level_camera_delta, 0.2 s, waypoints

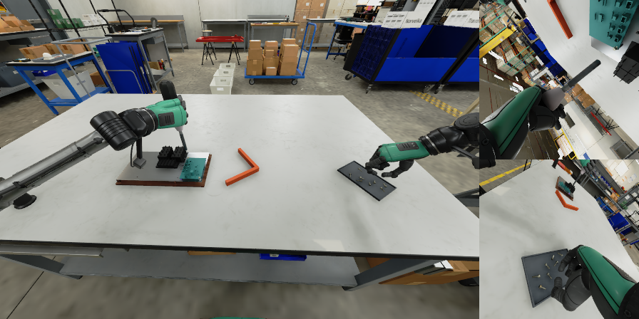R 454 406 348, -2 100 0, -95 -2 32, 4, tips 17 34 107, 18 61 108, 6 44 74, -10 41 65, -21 39 59. L -211 238 488, -27 13 95, -96 -16 -25, 0, tips 16 -62 116, 22 -47 118, 5 -32 116, -10 -37 75, -23 -36 72. Base. Head 2 29. Camera 433, 0 69 73, 100 1 0

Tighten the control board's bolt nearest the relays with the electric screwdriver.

R500499500t501500500i500500500m500500500l500500500 L500505499499500500501t509488493i497511494m500501499r500497491l502497487 B500499500 E503500
